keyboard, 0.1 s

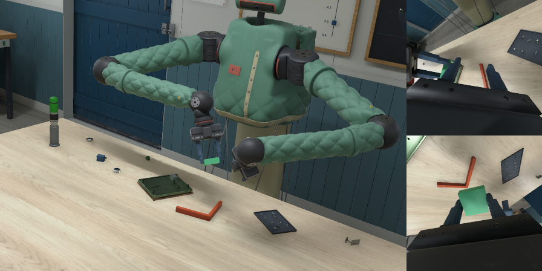R 94 710 1668, 25 87 -42, 97 -20 15, 53. L 197 707 1590, -1 64 77, 47 68 -56, 60. Base. Camera 898, 3 35 94, 100 -9 0

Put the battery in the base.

R> a12 f8 w4 i1 q1 j1 x7 L> d23 f7 s6 k3 q2 l2
